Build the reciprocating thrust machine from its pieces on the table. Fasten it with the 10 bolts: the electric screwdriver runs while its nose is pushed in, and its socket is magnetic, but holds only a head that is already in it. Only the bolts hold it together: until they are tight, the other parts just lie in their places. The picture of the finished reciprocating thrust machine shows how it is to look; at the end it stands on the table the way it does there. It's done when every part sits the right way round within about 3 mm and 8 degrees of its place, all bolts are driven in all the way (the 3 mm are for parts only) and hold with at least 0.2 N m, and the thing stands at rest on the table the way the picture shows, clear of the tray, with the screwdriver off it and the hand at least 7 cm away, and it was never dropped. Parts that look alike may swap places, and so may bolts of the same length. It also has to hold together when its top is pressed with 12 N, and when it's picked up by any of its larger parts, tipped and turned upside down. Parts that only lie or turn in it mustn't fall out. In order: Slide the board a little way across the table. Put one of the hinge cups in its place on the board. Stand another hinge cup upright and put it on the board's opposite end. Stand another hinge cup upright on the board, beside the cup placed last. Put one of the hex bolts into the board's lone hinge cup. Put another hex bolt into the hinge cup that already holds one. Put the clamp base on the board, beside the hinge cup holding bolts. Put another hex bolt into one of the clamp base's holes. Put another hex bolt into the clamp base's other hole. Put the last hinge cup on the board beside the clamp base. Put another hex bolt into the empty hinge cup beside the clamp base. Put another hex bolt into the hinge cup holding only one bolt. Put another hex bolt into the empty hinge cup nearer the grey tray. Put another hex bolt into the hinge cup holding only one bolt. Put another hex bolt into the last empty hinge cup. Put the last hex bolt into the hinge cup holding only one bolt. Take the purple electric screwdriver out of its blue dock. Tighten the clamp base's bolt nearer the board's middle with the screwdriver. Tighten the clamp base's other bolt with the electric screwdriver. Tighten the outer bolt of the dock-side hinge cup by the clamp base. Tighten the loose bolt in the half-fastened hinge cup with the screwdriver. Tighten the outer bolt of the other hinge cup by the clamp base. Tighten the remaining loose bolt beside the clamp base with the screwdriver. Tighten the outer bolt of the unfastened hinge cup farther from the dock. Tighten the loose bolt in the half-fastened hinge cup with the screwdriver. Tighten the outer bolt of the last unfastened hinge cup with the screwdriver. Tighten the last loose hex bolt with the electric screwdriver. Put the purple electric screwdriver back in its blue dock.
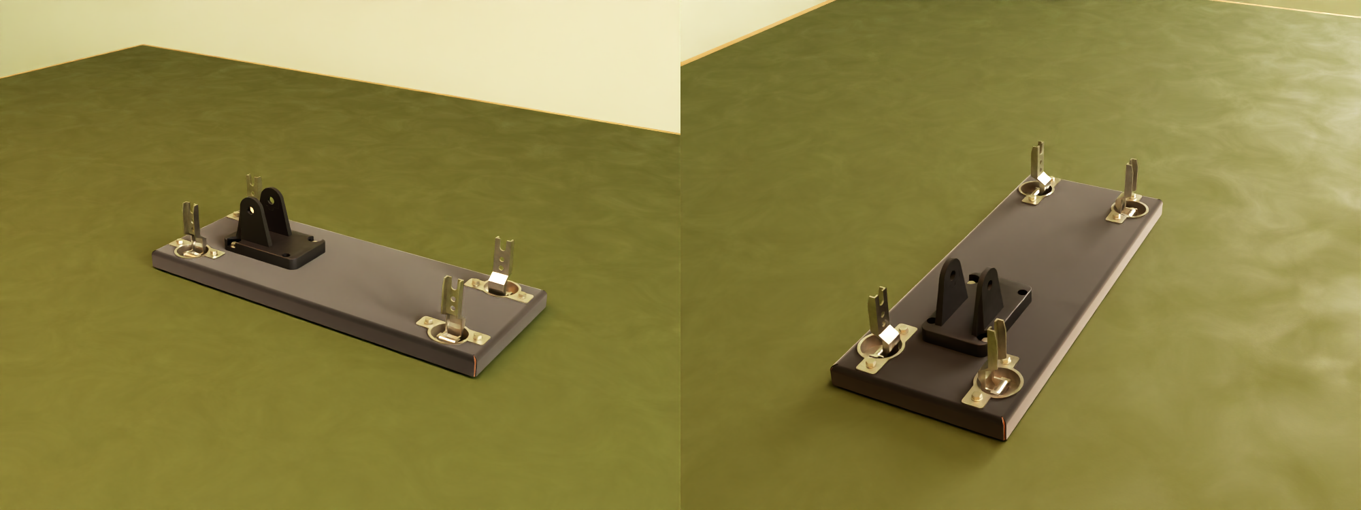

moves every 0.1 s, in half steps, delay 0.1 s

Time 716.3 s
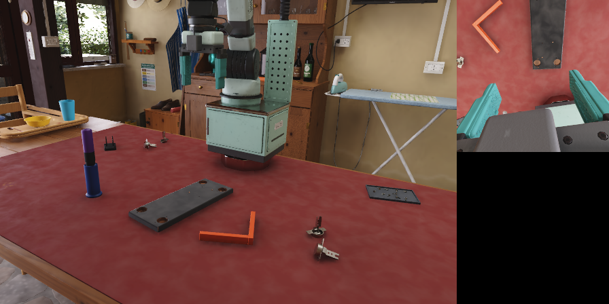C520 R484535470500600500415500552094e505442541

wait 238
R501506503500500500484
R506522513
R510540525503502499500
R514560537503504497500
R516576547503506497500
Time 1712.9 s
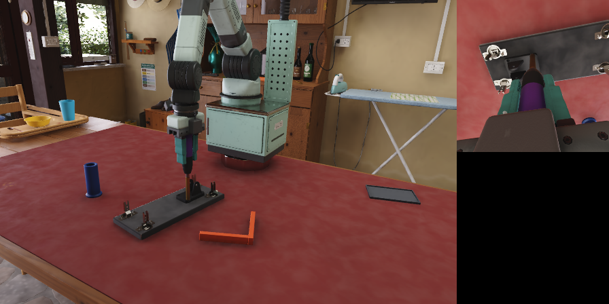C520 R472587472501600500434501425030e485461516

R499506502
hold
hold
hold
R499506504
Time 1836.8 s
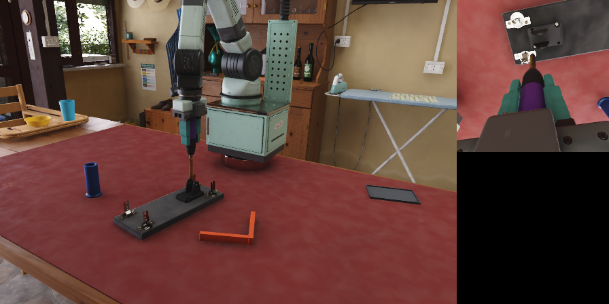C520 R473581493500600500435500424030e483451533

R494502504496500494500
R493502506496500494500
R492502505496500494500
R492502503496500494500
R492502503496500494500
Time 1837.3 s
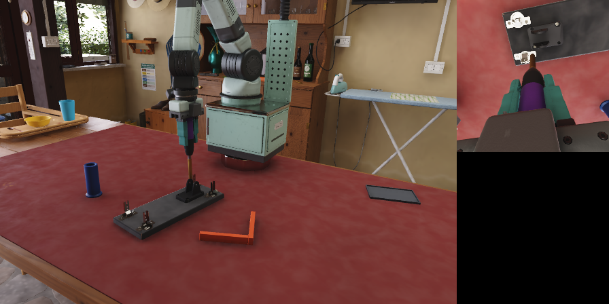C520 R471582494505600497435501424030e479452535

R493504506498500495500
R492504505497500497500
R492502505495500496500
R492502505496500494500
R492502505496500494500
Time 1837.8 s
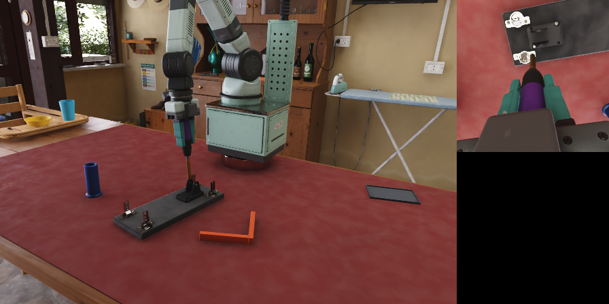C520 R469583496509599493435501424030e473453538

R492504505498500495500
R493504506498500495500
R492504505498500495500
R492504505496500494500
R494504504496500494500
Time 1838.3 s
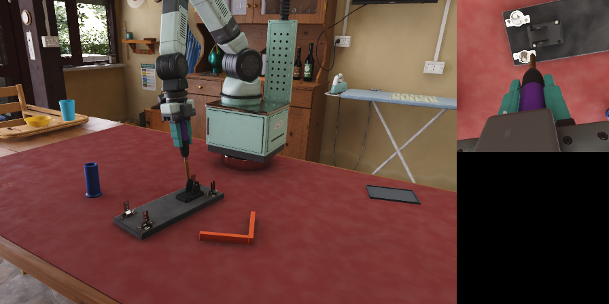C520 R467584497514599491435502424030e468455541

R494504504
R494506504497500497500
R497508503
R499508502
R500506500
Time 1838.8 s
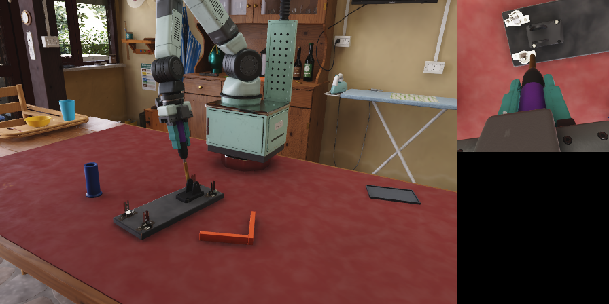C520 R466586498517598488435502424030e463457544

R501506498
R501504498
R502504501
hold
R500502500
